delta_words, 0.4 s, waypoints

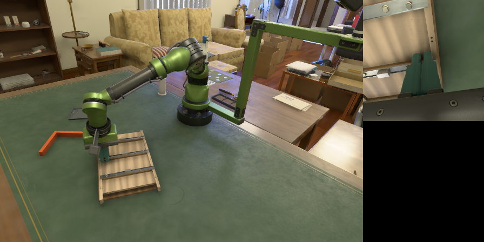R -228 518 581, -5 99 15, -95 0 -31, 5. Camera 1331, 3 53 85, 100 -5 0

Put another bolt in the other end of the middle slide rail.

R down 3 away 2 tipaway 2 close 4
